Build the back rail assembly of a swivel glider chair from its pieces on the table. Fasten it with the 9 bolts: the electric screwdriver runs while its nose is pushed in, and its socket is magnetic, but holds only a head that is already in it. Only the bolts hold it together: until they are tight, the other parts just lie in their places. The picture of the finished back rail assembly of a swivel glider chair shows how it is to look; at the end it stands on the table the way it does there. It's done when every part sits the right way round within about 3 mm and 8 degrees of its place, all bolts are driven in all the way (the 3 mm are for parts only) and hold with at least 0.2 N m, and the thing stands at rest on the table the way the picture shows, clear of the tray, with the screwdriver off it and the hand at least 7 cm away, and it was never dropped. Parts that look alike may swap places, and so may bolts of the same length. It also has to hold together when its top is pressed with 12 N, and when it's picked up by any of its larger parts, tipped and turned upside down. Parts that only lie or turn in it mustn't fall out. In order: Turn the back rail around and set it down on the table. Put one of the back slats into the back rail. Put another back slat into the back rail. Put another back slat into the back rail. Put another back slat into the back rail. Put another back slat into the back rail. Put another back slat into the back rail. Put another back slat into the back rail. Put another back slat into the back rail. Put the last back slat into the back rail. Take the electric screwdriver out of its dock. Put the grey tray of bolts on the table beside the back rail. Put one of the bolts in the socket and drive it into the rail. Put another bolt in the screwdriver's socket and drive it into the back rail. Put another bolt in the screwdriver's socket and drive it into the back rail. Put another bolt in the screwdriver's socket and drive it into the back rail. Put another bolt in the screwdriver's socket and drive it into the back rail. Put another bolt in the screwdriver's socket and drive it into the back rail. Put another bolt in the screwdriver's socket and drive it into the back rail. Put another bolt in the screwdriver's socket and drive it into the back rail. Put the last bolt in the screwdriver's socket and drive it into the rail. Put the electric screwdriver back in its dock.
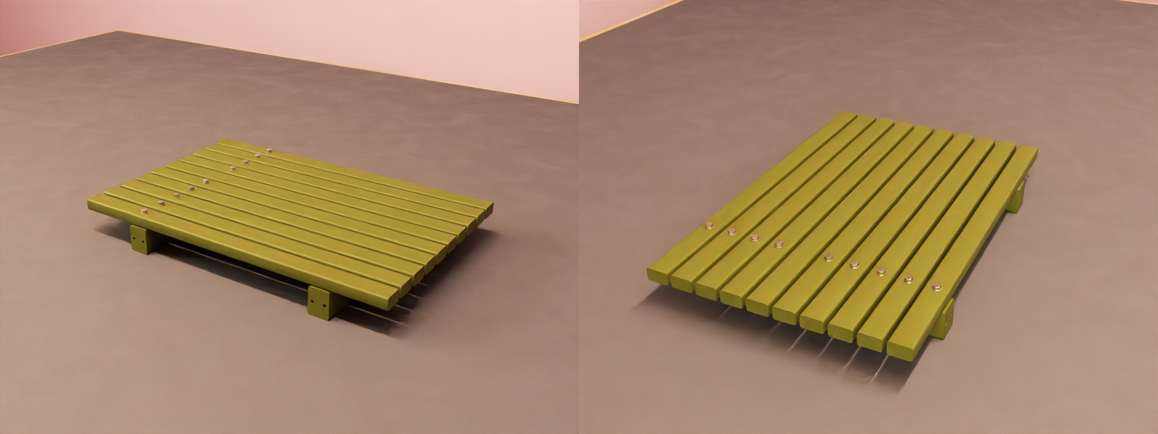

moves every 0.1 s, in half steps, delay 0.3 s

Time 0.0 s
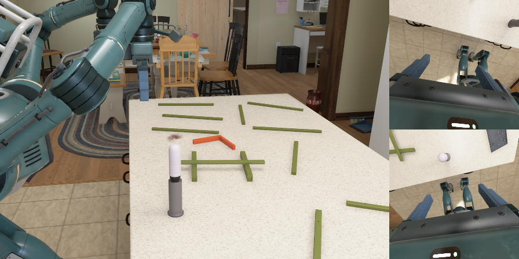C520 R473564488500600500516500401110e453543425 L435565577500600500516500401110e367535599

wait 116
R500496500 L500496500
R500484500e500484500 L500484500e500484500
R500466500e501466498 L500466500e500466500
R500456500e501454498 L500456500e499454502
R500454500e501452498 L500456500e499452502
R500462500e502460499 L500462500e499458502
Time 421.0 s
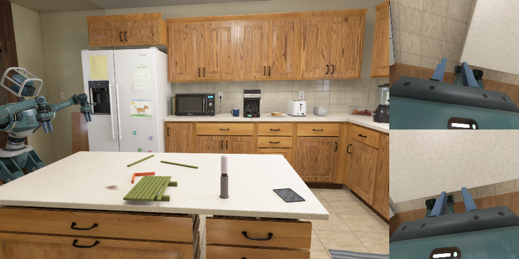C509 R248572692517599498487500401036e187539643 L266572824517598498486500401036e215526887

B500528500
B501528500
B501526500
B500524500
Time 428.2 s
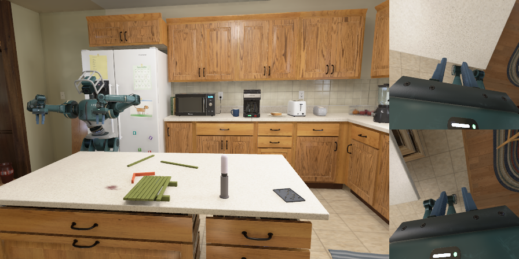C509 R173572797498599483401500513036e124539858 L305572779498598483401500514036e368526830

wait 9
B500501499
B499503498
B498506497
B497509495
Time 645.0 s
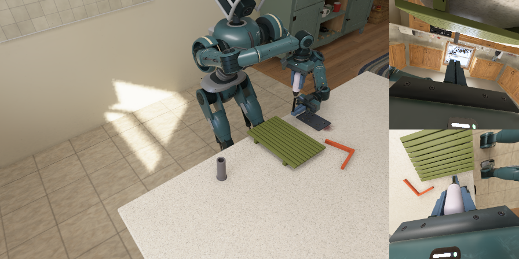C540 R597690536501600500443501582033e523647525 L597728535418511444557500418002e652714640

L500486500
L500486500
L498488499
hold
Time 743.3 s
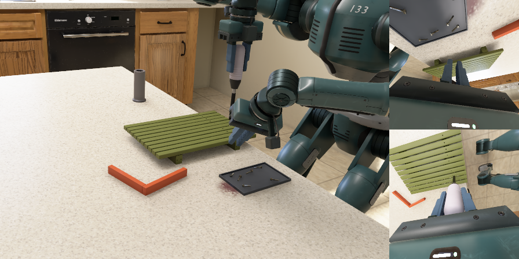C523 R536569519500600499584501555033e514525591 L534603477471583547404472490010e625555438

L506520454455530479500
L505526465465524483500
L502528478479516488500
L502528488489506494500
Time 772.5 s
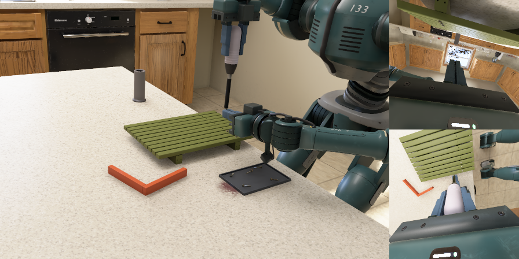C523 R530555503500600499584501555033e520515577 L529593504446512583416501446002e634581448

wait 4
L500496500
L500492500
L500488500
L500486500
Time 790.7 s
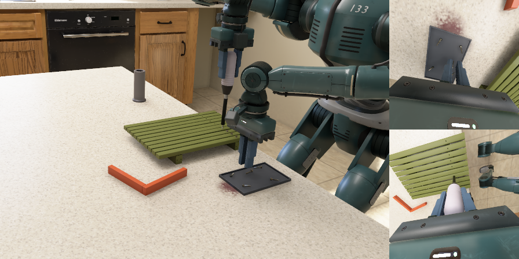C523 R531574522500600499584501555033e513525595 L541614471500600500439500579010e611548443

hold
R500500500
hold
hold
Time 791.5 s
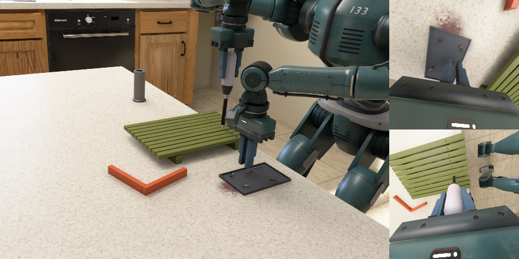C523 R531575522500600499584501555033e512530595 L541614471500600500439500579010e611549443

hold
hold
hold
hold
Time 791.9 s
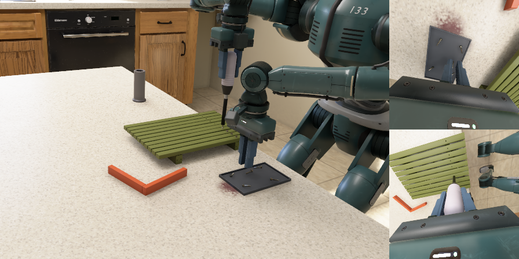C523 R531575522500600499584501555033e512530595 L541614471500600500439500579010e611549443

hold
hold
hold
R501498498
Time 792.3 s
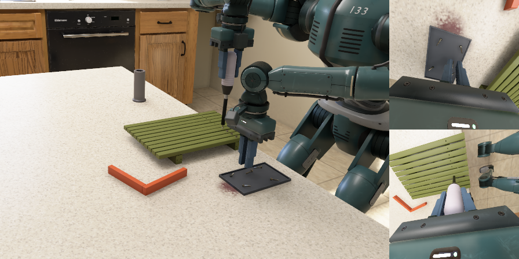C523 R531575522500600499584501555033e512530595 L541614471500600500439500579010e611549443

R501500498
R501502498
R500504500
R500504500
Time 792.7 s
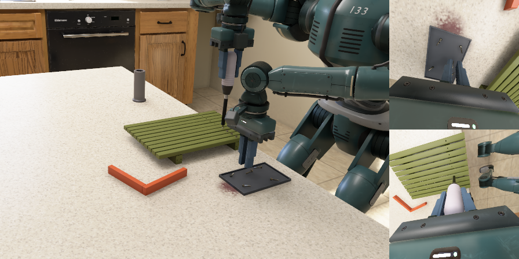C523 R531575522500600499584501555033e512530595 L541614471500600500439500579010e611549443

R500502500
R500502500
R500502500
R500498500
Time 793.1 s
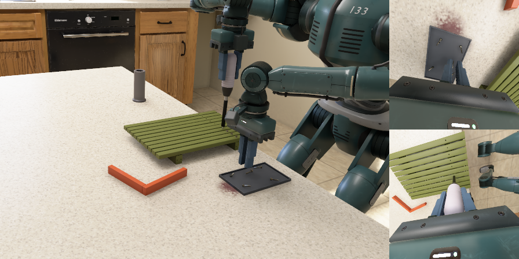C523 R531576522500600499584501555033e512531594 L541614471500600500439500579010e611549443

hold
hold
hold
hold
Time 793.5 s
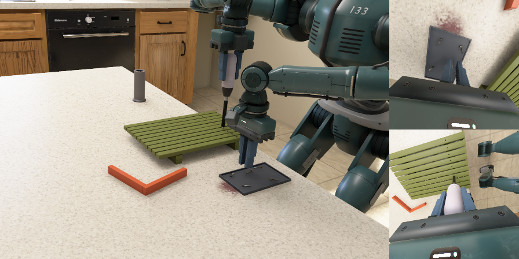C523 R531576522500600499584501555033e512531594 L541614471500600500439500579010e611549443

hold
hold
hold
hold
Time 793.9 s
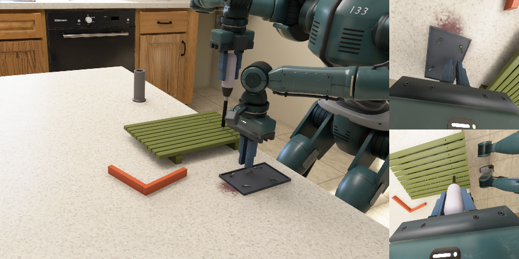C523 R531576522500600499584501555033e512531594 L541614471500600500439500579010e611549443

hold
hold
hold
hold
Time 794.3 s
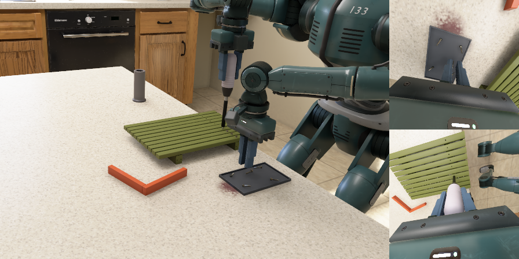C523 R531576522500600499584501555033e512531594 L541614471500600500439500579010e611549443

hold
hold
hold
hold
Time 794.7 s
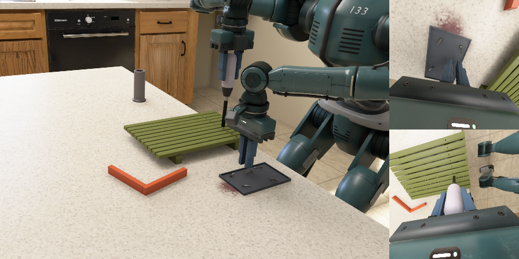C523 R531576522500600499584501555033e512531594 L541614471500600500439500579010e611549443

hold
hold
R500500500
R500506500
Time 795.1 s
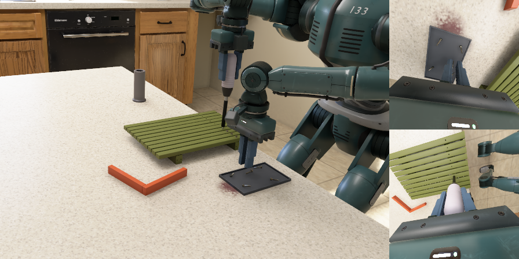C523 R531576522500600499584501555033e512531594 L541614471500600500439500579010e611549443

R500510500
R498512499
hold
hold
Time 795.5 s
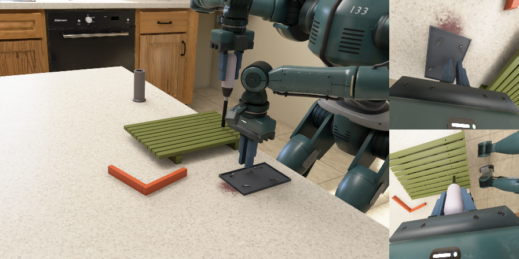C523 R531576522500600499584501555033e512531594 L541614471500600500439500579010e611549443

hold
hold
R499510502
hold
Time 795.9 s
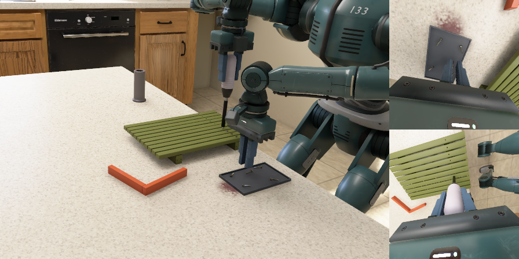C523 R531577522500600500584500555033e512532594 L541614471500600500439500579010e611549443

hold
hold
hold
R500510500
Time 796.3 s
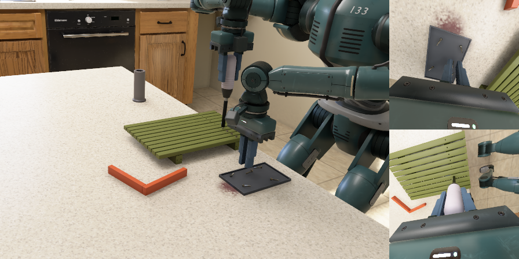C523 R531577522500600499584501555033e512532595 L541614471500600500439500579010e611549443

hold
hold
hold
hold
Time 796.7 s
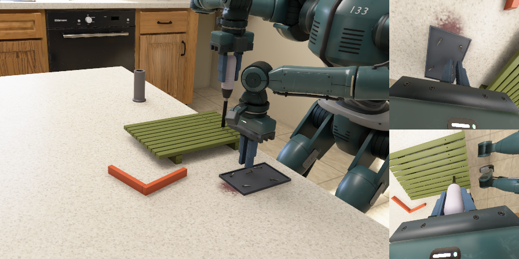C523 R531577522500600499584501555033e512532595 L541614471500600500439500579010e611549443

R500510500
hold
hold
hold
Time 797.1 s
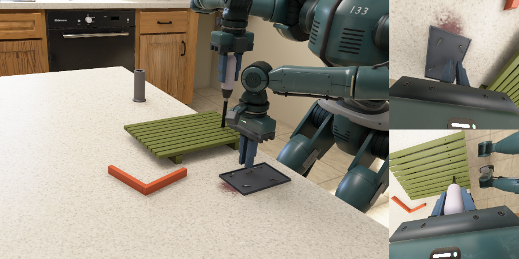C523 R531577522500600499584501555033e512532594 L541614471500600500439500579010e611549443

hold
hold
hold
R498510499
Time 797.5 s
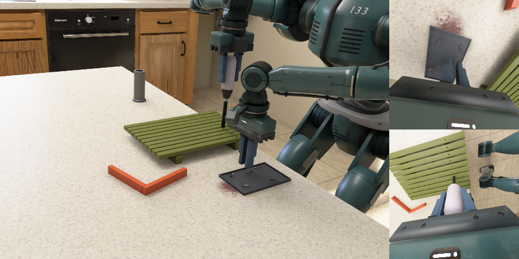C523 R531577522500600499584501555033e512532594 L541614471500600500439500579010e611549443

hold
hold
hold
hold
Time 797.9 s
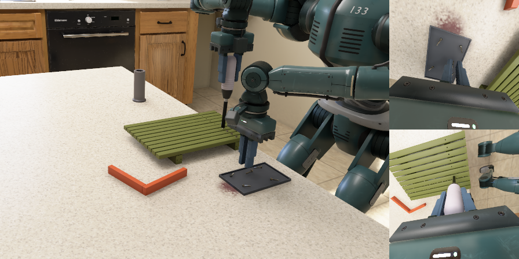C523 R531577522500600500584500555033e512532594 L541614471500600500439500579010e611549443

hold
R499510502
hold
hold
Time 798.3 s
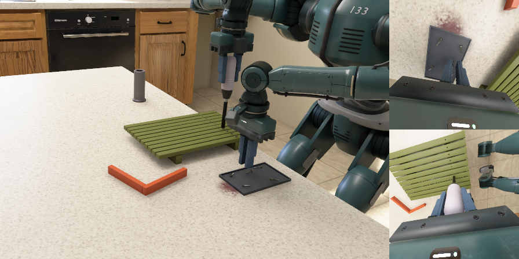C523 R531577522500600500584500555033e512532594 L541614471500600500439500579010e611549443

hold
hold
R500510500
hold
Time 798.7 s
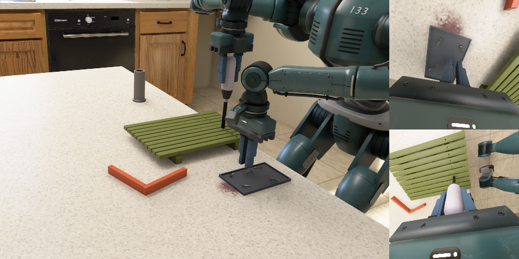C523 R531578522500600499584501555033e512532595 L541614471500600500439500579010e611549443

hold
hold
hold
hold
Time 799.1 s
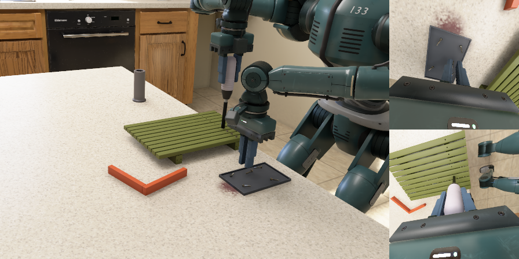C523 R531578522500600499584501555033e512532595 L541614471500600500439500579010e611549443

hold
R500510500
hold
hold
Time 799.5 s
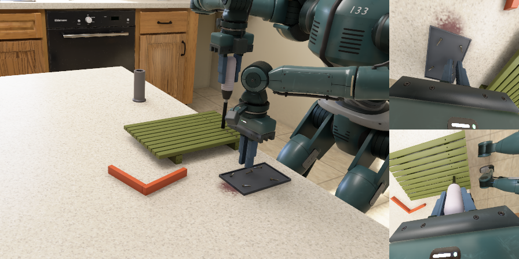C523 R531578522500600499584501555033e512532595 L541614471500600500439500579010e611549443

hold
hold
R500510500
hold
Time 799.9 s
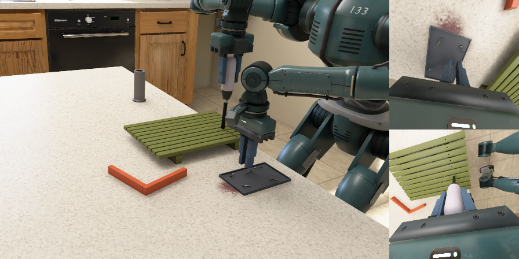C523 R531578522500600499584501555033e512532595 L541614471500600500439500579010e611549443

hold
L503504502
L506506505
R500510500 L508508506
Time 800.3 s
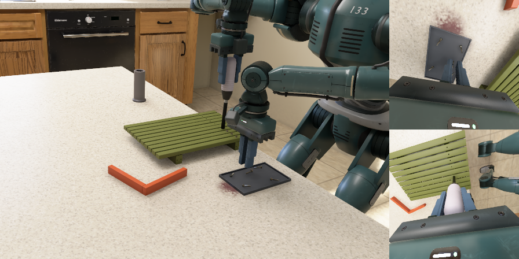C523 R531578522500600499584501555033e512532594 L541614471500600500439500579010e611549443

L506508505500498500500
L506508505
L506506505
L503508502
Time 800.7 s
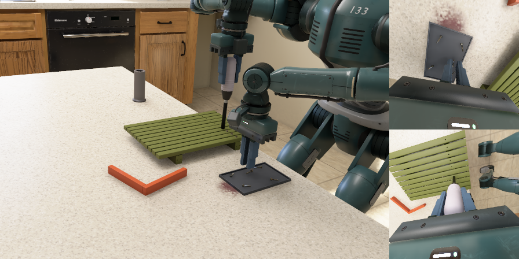C523 R531578522500600499583501555033e512532594 L543615472500600500439500579010e611549443

L500512500
L500512500
L500512500
L498512499
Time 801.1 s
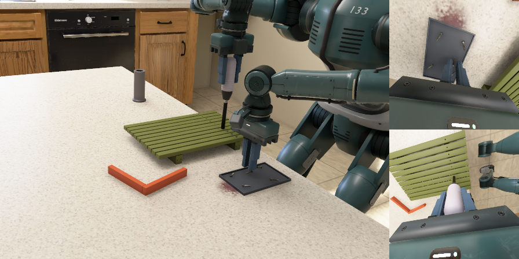C523 R531578522500600499584501555033e512532594 L544617472500600500438500579010e612550443

L498512499
L498510499
L498508499
L497506500
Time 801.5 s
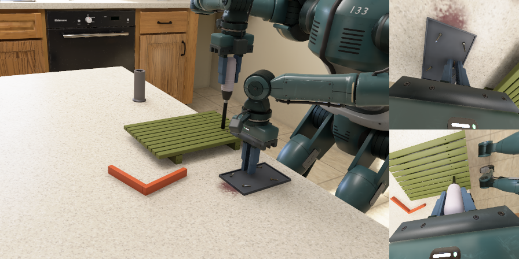C523 R531578522500600499584501555033e512532594 L544619472500600500438500579010e612551443

L500506500
L500500500
hold
hold
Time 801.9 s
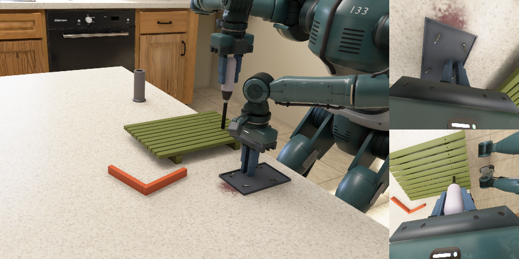C523 R531578522500600499584501555033e512532594 L544620472500600500438500579010e612552443

hold
hold
hold
L500500500500500500490
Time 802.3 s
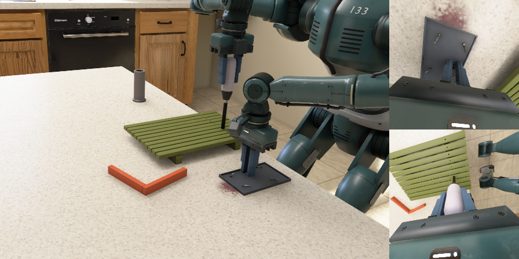C523 R531578522500600499584501555033e512532594 L544620472500600500439500579010e612552443

hold
hold
L498502499
L498500499
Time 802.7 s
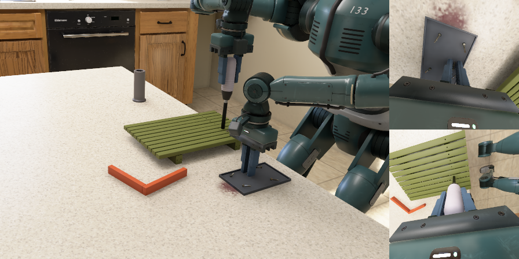C523 R531578522500600499584501555033e512532594 L544620472500600500439500579006e612552443

L500492500
L500478500
L500458500
L499444502501500498500
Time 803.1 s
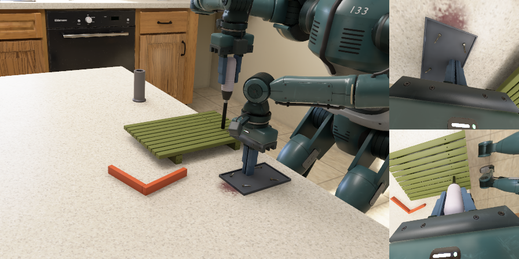C523 R531578522500600499584501555033e512532594 L544620472500600500439500579002e612552443

L499458502
L500486500
hold
hold
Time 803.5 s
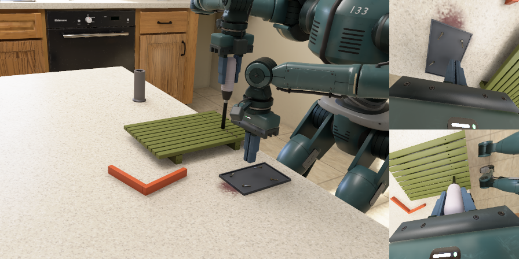C523 R531578522500600499584501555033e512532594 L543610472500600500438500579002e612548442

hold
hold
hold
hold
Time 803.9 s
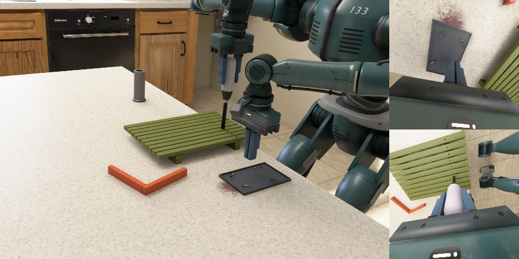C523 R531578522500600499584501555033e512532594 L544610473500600500438500579002e612547442

hold
hold
hold
hold
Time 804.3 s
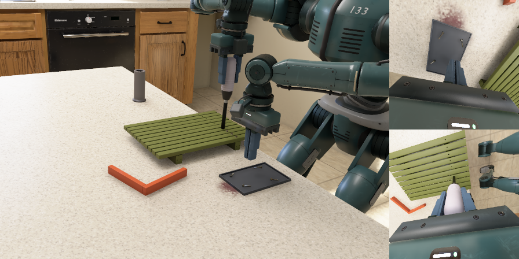C523 R531578522500600499584501555033e512532594 L544610472500600500438500579002e612547442

hold
hold
hold
hold
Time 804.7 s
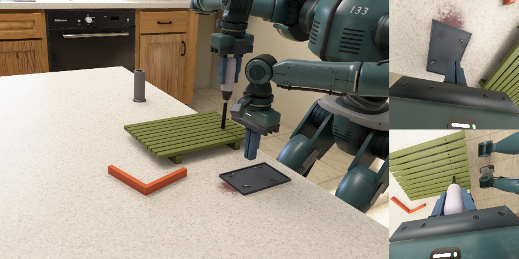C523 R531578522500600499584501555033e512532594 L544610473500600500438500579002e612547442

hold
hold
hold
hold
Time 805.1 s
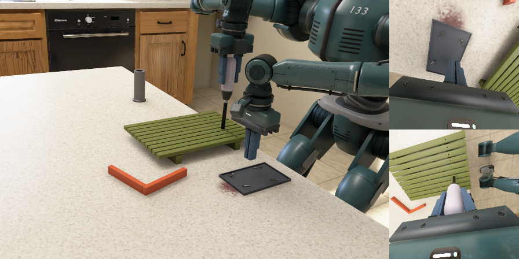C523 R531578522500600499584501555033e512532594 L544610473500600500438500579002e612547442

hold
hold
hold
hold
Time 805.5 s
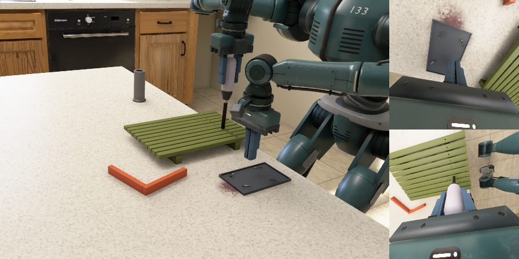C523 R531578522500600499584501555033e512532594 L544610473500600500438500579002e612547442

hold
hold
hold
hold
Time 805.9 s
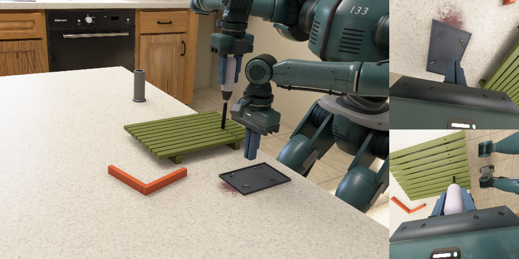C523 R531578522500600499584501555033e512532594 L544610473500600500438500579002e612547442

hold
hold
hold
hold
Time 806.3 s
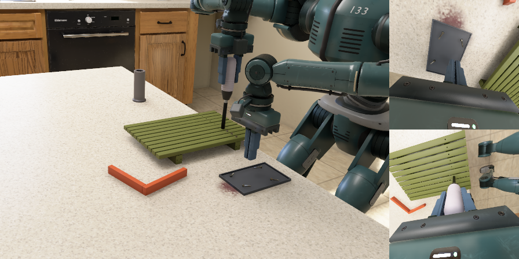C523 R531578522500600499584501555033e512532594 L544610473500600500438500579002e612547442

hold
hold
L498500503503496502500
R499506502 L497498507511488506500
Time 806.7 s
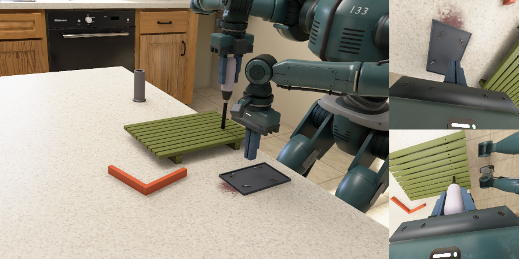C523 R531578522500600499584501555033e512532594 L544610473500600500438500579002e612547442

R500504503 L495498516521476509500
R502500501 L488496524530466514500
R502498501 L486494530539460516500
R500498500 L485492532544456515500
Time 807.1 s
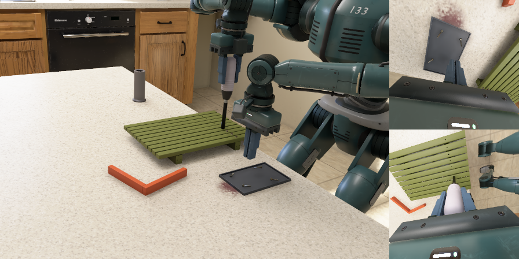C523 R531578522500600499584501555033e512532595 L543609474497600506433494574002e613548442

R502498501 L485492532550454512500
R502496501 L485492532551456507500
R502494501 L486492530552460506500
R500490500 L489490530554462502500
